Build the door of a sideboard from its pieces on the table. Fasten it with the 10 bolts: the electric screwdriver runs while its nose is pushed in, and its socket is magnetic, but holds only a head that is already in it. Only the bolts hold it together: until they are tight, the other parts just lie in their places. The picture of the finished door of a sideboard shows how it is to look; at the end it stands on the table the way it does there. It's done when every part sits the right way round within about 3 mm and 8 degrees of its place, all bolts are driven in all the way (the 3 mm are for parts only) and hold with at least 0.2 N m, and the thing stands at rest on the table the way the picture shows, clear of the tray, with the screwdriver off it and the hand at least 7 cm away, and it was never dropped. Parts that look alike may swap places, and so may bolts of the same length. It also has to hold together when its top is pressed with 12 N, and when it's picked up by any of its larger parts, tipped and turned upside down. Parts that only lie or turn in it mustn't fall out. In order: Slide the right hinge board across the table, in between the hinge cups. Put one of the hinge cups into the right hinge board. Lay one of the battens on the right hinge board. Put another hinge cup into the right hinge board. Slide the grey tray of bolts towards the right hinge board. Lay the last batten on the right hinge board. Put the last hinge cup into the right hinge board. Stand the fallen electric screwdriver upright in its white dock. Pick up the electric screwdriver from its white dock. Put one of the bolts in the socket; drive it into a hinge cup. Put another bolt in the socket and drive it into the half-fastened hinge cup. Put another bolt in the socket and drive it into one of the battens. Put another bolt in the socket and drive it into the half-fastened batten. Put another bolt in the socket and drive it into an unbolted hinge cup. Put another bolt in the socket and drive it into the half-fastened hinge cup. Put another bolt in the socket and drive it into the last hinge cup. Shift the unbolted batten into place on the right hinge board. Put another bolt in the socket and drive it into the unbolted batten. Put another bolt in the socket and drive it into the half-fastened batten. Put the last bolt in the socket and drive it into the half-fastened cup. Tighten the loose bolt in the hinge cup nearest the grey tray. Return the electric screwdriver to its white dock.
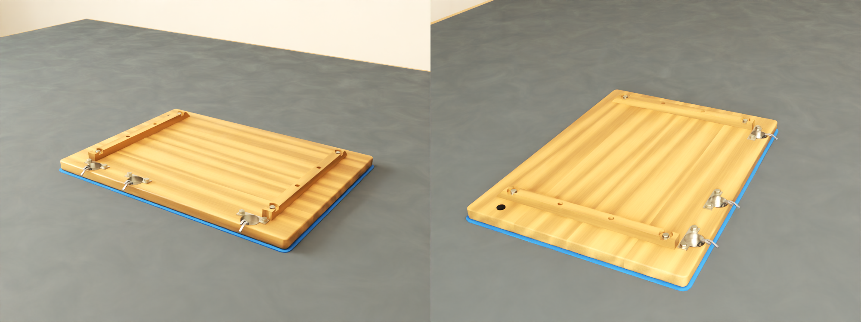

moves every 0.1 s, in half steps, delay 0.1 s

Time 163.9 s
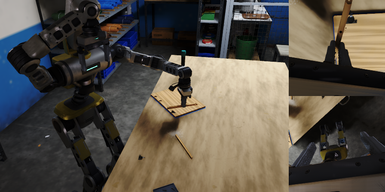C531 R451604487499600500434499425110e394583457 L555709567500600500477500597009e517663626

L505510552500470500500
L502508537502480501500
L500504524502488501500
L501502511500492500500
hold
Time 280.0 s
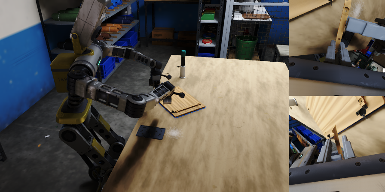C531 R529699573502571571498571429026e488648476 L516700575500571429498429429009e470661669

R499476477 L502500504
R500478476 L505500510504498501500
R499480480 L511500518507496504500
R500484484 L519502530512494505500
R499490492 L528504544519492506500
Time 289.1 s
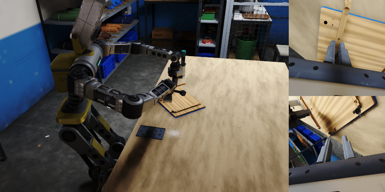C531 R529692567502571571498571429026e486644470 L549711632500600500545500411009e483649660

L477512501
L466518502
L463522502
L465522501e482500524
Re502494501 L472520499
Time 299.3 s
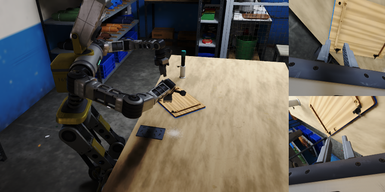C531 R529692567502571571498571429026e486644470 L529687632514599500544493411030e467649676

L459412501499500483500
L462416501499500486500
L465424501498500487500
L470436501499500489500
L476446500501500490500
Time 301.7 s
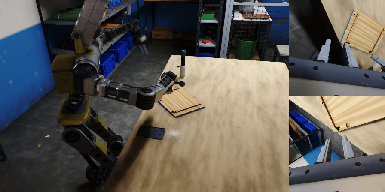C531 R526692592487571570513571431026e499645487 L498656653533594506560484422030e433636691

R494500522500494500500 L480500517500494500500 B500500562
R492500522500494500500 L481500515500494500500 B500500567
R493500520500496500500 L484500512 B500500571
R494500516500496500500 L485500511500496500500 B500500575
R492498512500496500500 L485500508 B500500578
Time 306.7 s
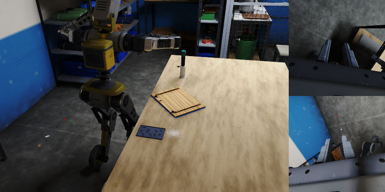C531 R484692747438571534562571466026e551644668 L419656764517594529599484496030e345639734

R518500489499504502500 L523498501500506500500 B500500442
R518496492500504500500 L523498499500506500500 B500500437
R516502488500504500500 L521502497500504500500 B500500432
R516500488500504500500 L520500499501504498500 B500500428
R513502488500504500500 L518500497501504498500 B500500425
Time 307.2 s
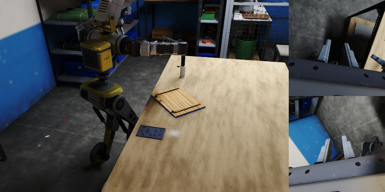C531 R513692728450571550550571450026e557643635 L455656763524594523594484469030e375638754

R509500489500504500500 L514500496500504500500 B500500422
R508500491 L511498496 B500500420
R505500494500502500500 L510500495500502500500 B500500418
R502500494500502500500 L508500497 B500500417
R502500494 B500500417
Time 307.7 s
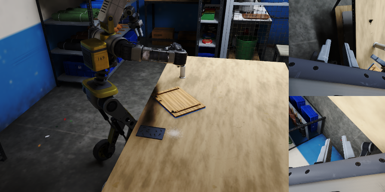C531 R539692694472571565529571435026e547642587 L499656747531594513576484437030e424638767

L501500498 B500500417
B500500418
R499500502 B500500420
R499500504 L497500503 B500500422
R499500507 L495500506 B500500424
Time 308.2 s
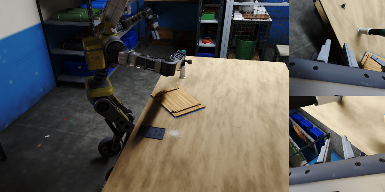C531 R551692659493571571507571430026e525642555 L529656722533594503553484417030e463638764

R501500508500498500500 L493500508500498500500 B500500427
R499500510500496500500 L492500509 B500500431
R499500513 L492500512500496500500 B500500436
R500500516500496500500 L491500513 B500500441
R500500518500496500500 L491500516500496500500 B500500446
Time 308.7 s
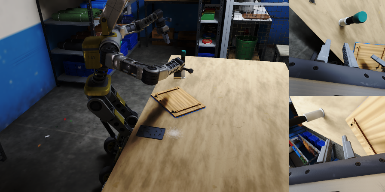C531 R553692633508571570492571430026e506643539 L544656700533594496534484407030e487638756

R500500518500496500500 L491500519500496500500 B500500451
R501500520500496500500 L491498519500496500500 B500500457
R503500521500494500500 L490500520500494500500 B500500464
R504500522500494500500 L490500523500494500500 B500500471
R504500525500494500500 L490500523500494500500 B500500477
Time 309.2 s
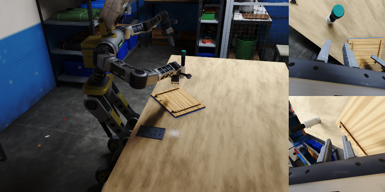C531 R551692619516570569484571431026e491644531 L550656686532594492522484404030e503638748

R504500525500494500500 L490500523500494500500 B500500484
R504500525500494500500 L490500526500494500500 B500500492
R506500527500494500500 L490500526500494500500
R504500522500494500500 L490500523500494500500
R502500515 L494500516500496500500
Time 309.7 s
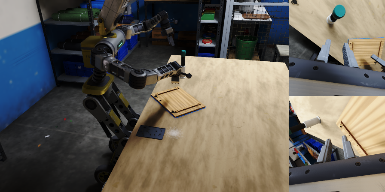C531 R551692621515570569485571431026e490645534 L549656688533594492524484404030e503637750

R502500507
L499500502
hold
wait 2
R499500502
hold
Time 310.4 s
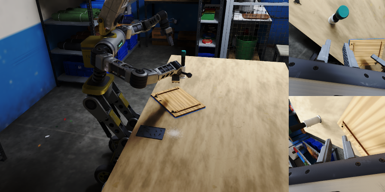C531 R552692623515570570486571431026e491645535 L549656690533594493525484405030e501637751

R501500498
R501500498
hold
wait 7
R497500495497500500500 L502502504499498502500
R493500486496500502500 L504506511499494502500
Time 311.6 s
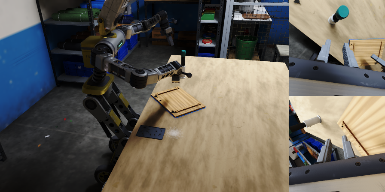C531 R552692623515570570486571431026e491645535 L549656690533594493525484405030e501637751

R487502473493500502500 L510514522499490504500
R480504459487500502500 L513522530496484507507
R472504444483500504500 L517532541495478509500
R464502431479500506500 L522540551495474512505
R459504419475500507500 L525548559495472512500
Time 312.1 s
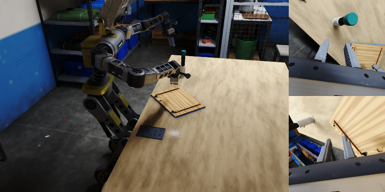C531 R546692612513578561484562423026e486640528 L552662698528596494540483410042e496638755

R456506411472500507500 L527554563495468512505
R454506407471500506500e458468466 L527558563497466513500
R454504407471498506500 L527562561497468513504
R453504405472498507500 L527566561497470513500
R453504405471500509500 L527566561498470511500
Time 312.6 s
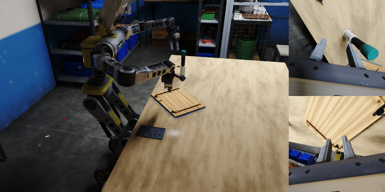C531 R536694589509591541482542411026e476634520 L558676713518598496564485425051e492640757

R454502404469500508500 L524568558499470510500
R456502405471500506500e455482479 L522570557499470510508
R456504411472500507500 L523568555499470510500
R459504419475500507500 L523568552502472510505
R467502431479500506500 L521566545502474510500
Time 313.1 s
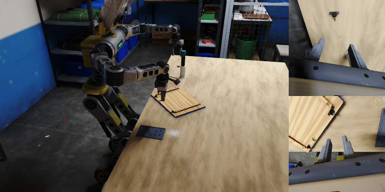C531 R524694563504599515480515403026e463630513 L565695730508600498584492447059e493643756

R474500445483500504500 L520560541502478507500
R482500460489500504500 L517550536500482506500
R488500474492500503500 L512540529502486504500
R495498488 L508528521502490504500
R498498496 L507518514502492501500
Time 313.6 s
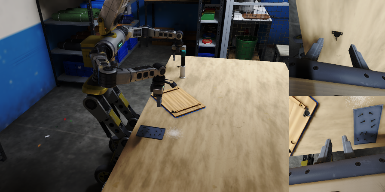C531 R517695549500600501480501402026e456630511 L569710741501600499593499464064e498649751

L505508507
hold
L500500500
hold
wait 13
L500504500500500500494
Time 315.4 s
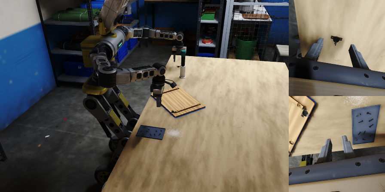C531 R517694549500600500480500402026e456629511 L570713743500600500595500468064e499650750

L500510500
L498518499500500500487
L497530500
L499536502
L499532502
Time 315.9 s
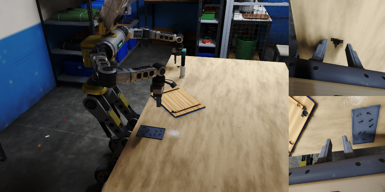C531 R517694549500600500480500402026e456629511 L570718743500600500595500468045e499651750

L500524500500500500496
L500516500
L500510500
hold
hold
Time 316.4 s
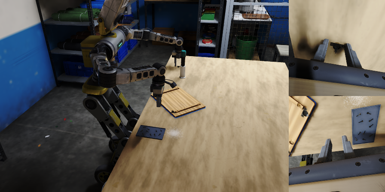C531 R517694549500600500480500402026e456629511 L570723743500600500595500468041e499653749

L500500500500500500489
hold
L500500500500500500490
L500500500500500500490
L500500500500500500490
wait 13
L500498500
L500494500
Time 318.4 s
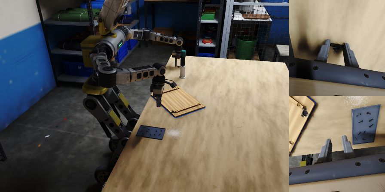C531 R517694549500600500480500402026e456629511 L570723743500600500595500468032e499653749

L500488500
L500482500
L501474498
L501462498
L500456500
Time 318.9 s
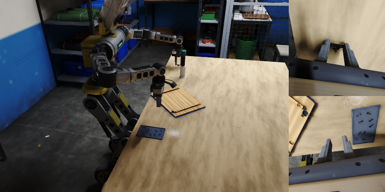C531 R517694549500600500480500402026e456629511 L570719743500600500595500468032e499652750

L500452500
L500454500
L500460500
L500468500
L500478500
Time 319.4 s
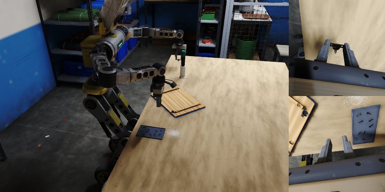C531 R517694549500600500480500402026e456629511 L570707743500600500595500468032e498648751

L500486500
hold
hold
hold
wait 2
R498500499 L503500497 B500500494
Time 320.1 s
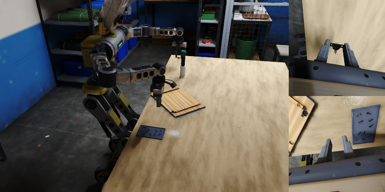C531 R517694549500600500480500402026e456629511 L570703743500600500595500468032e498647752

R488500489500504500500 L513500482500504500500e514498491 B500500479
R471502475500508500500 L530500457500508500500 B500500461
R460502467500512500500 L538498438500512500500 B500500450
R464500474500510500500 L530498444500512500500 B500500450
B500500461
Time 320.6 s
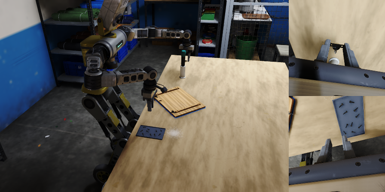C531 R502695537500600500464500407026e436630508 L585704720500600499588500453032e515648739

R512500508500498500500 L491502519500496500500 B500500480
R537500522500490500500 L477502557500490500500
R544500525499488502500e554488502 L472502568500488500500
R533500521499492502500 L479500548500490500500e472488534
R516498509500496500500 L489498522
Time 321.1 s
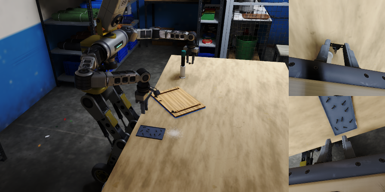C531 R498695534500600500461500408026e431629509 L587704714500600500586500450032e519648737

hold
hold
R502500501 L499502502
hold
hold
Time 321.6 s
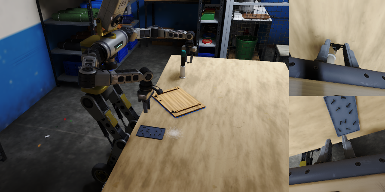C531 R500694536500600500463500407026e434628509 L586704717500600500587500451032e517646739

hold
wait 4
L497500495
L492498488500502500500
L486498477500504500500
L479498466500506500500
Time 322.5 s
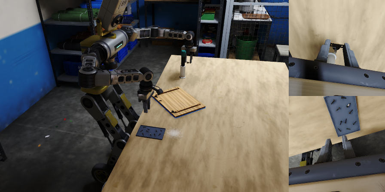C531 R500694536500600500463500407026e434628509 L584703714500600500587500450032e517646739

L471498451500508500500
L463498439499510502500
L458498426499510502500
L455496418500512500500
L452500410501514498500
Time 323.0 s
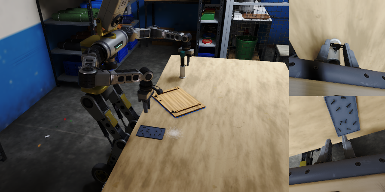C531 R500694536500600500463500407026e434628509 L576702700500600500583500444033e516647740

L448504401499514502500
L450504408499512502500
L450504414499514502500
L449504415500514500500e523514467
L450506414500514500500
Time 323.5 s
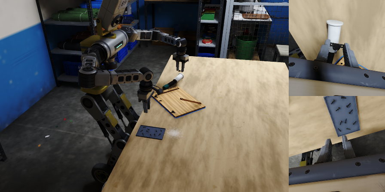C531 R500694536500600500463500407026e434628509 L562703675500600500574500433032e520651734

L452508412499512502500
L452510412499512502500
L450510414500514500500
L450510414500514500500
L452510415500512500500
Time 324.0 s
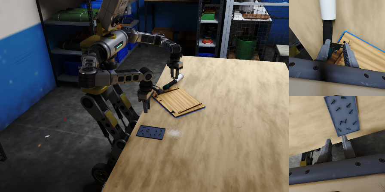C531 R500694536500600500463500407026e434628509 L549706651500600500565500424032e527657721

L453512414500512500500
L452514412500514500500
L450516414497514500500
L449518415497512500500
L451518417500512500500
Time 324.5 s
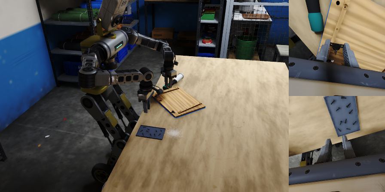C531 R500694536500600500463500407026e434628509 L535710624500600500555500416032e533665696

L454516419500512500500
L461516426498512499500
L468514437498510499500
L473512449500508500500
L481508464
